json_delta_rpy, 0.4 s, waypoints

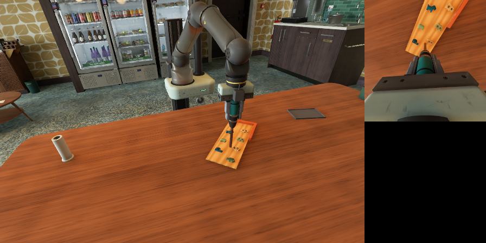R 693 47 177, 2 -1 -100, 16 99 -1, 33. Base. Camera 1218 -241 522, -84 15 -53, 22 97 -8

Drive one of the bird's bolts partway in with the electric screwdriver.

{"arm": {"position": {"x": -2.8, "y": 22.9, "z": -0.7}, "rotation": {"roll": -4.2, "pitch": 0.0, "yaw": -1.3}, "grip": 0.21}}
